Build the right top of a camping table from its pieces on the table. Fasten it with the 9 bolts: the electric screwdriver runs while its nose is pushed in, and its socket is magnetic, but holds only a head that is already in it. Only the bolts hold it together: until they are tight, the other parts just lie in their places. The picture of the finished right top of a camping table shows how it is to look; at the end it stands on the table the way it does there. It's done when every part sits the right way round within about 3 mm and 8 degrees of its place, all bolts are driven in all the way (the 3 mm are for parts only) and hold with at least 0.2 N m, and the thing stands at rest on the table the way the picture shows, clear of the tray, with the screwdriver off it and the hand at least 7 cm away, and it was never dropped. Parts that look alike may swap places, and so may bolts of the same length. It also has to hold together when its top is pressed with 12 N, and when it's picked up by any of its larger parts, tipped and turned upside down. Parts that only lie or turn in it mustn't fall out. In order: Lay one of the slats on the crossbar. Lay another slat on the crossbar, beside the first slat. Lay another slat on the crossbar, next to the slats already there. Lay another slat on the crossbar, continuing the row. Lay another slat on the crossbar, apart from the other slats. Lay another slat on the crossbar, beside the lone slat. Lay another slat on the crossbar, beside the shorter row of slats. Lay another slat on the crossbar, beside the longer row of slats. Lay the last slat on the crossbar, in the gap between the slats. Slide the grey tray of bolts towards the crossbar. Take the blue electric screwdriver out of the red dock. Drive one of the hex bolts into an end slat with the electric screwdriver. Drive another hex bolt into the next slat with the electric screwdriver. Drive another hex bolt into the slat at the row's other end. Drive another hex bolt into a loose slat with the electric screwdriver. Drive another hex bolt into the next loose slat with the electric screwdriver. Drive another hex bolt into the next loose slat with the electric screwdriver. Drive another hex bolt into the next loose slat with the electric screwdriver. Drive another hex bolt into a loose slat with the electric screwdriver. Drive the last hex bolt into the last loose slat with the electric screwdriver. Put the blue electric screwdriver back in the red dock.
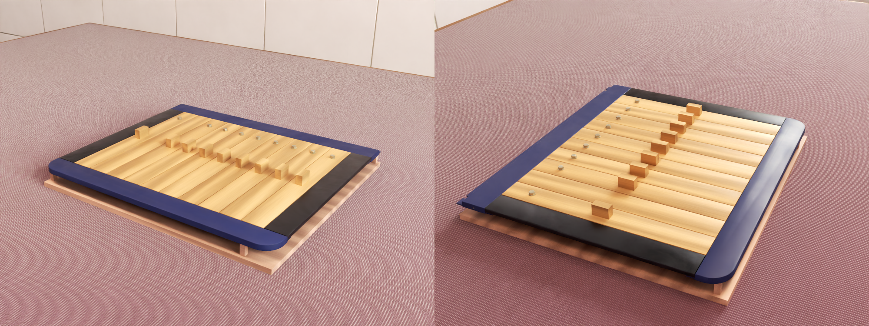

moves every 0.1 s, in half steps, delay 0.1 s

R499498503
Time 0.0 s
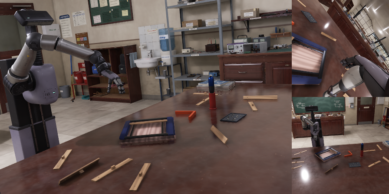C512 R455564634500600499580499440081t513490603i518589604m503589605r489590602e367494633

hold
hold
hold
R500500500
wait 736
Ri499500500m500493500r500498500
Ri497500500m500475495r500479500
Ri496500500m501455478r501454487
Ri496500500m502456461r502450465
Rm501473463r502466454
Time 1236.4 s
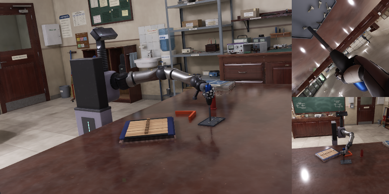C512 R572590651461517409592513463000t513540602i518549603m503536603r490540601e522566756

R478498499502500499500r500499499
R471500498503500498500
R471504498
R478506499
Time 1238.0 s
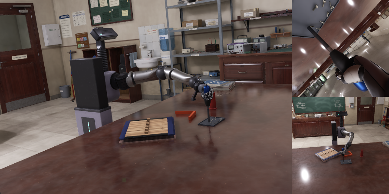C512 R570591650461518410592513463000t513540602i518549603m503536603r490540600e522565756

R523486508
hold
R507494505
hold
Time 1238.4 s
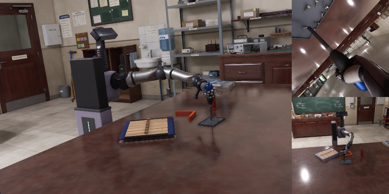C512 R573590651461518410592513463000t513540602i518549603m503536603r490540600e522565754

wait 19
Rr500501501
hold
hold
Rr500499500
Rr500498499
hold
hold
hold
hold
hold
hold
hold
hold
hold
hold
hold
hold
hold
hold
hold
hold
hold
hold
Rr500500501
Rt498509497
hold
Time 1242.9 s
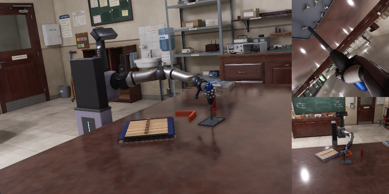C512 R573590651461518410592513463000t513540602i518549603m503536603r490540600e522565754

Rt498509496
hold
hold
hold
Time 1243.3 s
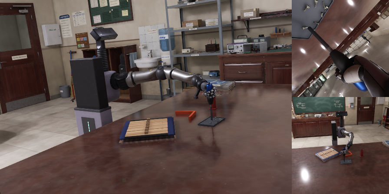C512 R573590651461518410592513463000t513540602i518549603m503536603r490541601e522565754

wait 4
Rm501500500
Rr500499499
Rm500499500
Rm500497499
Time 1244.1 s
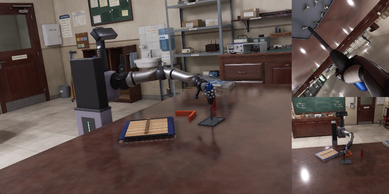C512 R573590651461518410592513463000t513540602i518549603m504537603r490540601e522565754

hold
Rm500498499
hold
hold
Rm500499499
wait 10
Rm501500500
hold
Rm500499500
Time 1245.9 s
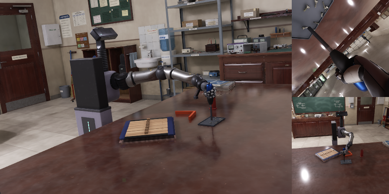C512 R573590651461518410592513463000t513540602i518549603m504537603r490540601e522565754

Rm500497499
hold
Rm500498499
hold
hold
Rm500499499
hold
hold
Rr500499499
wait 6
Rr500500501
hold
hold
hold
Rr500501500
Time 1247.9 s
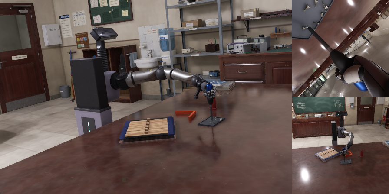C512 R573590651461518410592513463000t513540602i518549603m504536603r489540601e522565754

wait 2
Rr501498499
hold
R498494504501502497500
R495490515503506494500
R491484528507514489500
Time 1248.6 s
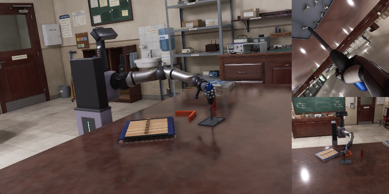C512 R573590651461518410592513463000t513540602i518549603m504536603r490539600e522565754

R486476547512522481500
R482468564515528475500
R479466572518534471500
R477464576520536470500
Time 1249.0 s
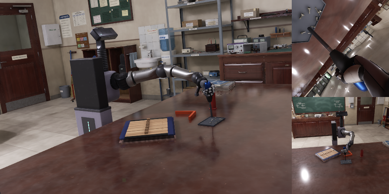C512 R572587657454526415589507454000t513540602i518549603m504536603r490539600e522562759

R474464575521538469500
R471464574521538469500
R470466573520538470500
R470466573520538470500
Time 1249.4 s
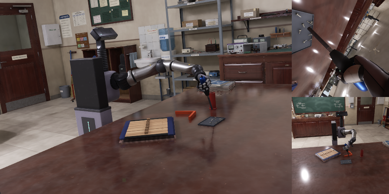C512 R568582669444543429578499438000t513540602i518549603m504536603r490539600e522554767

R472470567520538470500
R474474563520538470500
R477484560520538470500
R481492555520538470500
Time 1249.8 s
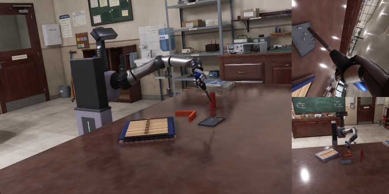C512 R564578680440560447563495423000t513540602i518549603m504536603r490539600e521548772

R488504546520538470500
R493516536520538470500
R496534521520538470500
R494548506518538471500
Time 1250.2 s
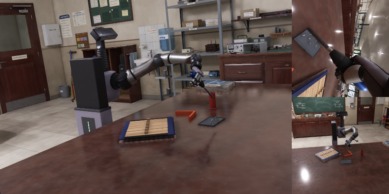C512 R562579688442574466545495411000t513540602i518549603m504536603r490539600e520546773

R489562488517538469500
R482568473519538468500
R471572461519538468500
R461572453520538470500
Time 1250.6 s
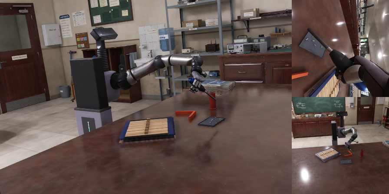C512 R561588687450585486524498403000t513540602i518549603m504536603r490539600e520549767

R452568454520536470500
R444562456518536471500
R438558462518538471500
R434556466519540473500
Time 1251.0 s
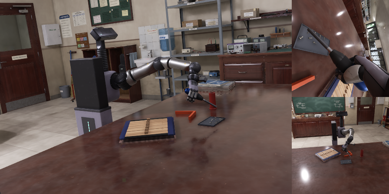C512 R555600680464593505504507400000t513540602i518549603m504536603r490539600e519550758

R433552472519540473500
R431550477517538474500
R434550483515536475500
R442552487513534479500
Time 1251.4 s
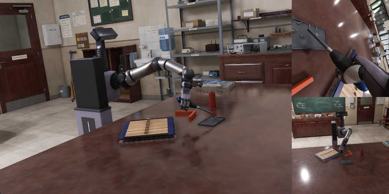C512 R545609674481596522484519403000t513540602i518549603m504536603r490539600e516549752

R461550493510524485500
R479544496
R493530500
Rt499508497
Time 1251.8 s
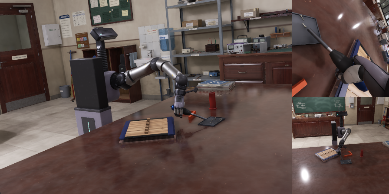C512 R538618672494595530472527408000t513540602i518549603m504536603r490539600e514550748

hold
hold
hold
hold
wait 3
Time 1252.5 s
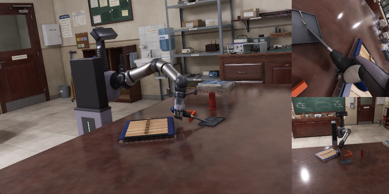C512 R538620672494595530472527408000t513540602i518549603m504536603r490539600e515551747

hold
hold
Rr499500500
hold
hold
Rr500501501
hold
hold
hold
hold
hold
Rr500500499
hold
Rr500499499
hold
hold
hold
hold
hold
hold
hold
hold
hold
hold
hold
hold
hold
hold
hold
hold
hold
hold
hold
hold
Rt498509496
hold
hold
hold
Rt498508497
hold
hold
hold
hold
hold
hold
hold
Rt498509496
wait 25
R503498501498502497500
R508504498496502493500
